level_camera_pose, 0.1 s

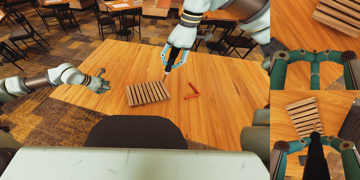R 163 259 340, -4 100 0, -54 -2 -84, 22, tips 0 -17 146, 17 10 146, -18 10 147. L -178 475 356, 45 84 30, 86 -30 -42, 0, tips 0 7 132, 7 -4 132, -7 -4 132. Base. Camera 593, 0 81 59, 100 0 0
R541565335496600500446498416022t500500500i500500500m500500500 L455619339545584530586470458000t500500500i500500500m500500500 B500500500

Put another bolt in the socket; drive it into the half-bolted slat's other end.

R526561337496600500444498417008t500518490i473487483m528487482 L460611341573559535565458436000t500497498i495503497m504502497
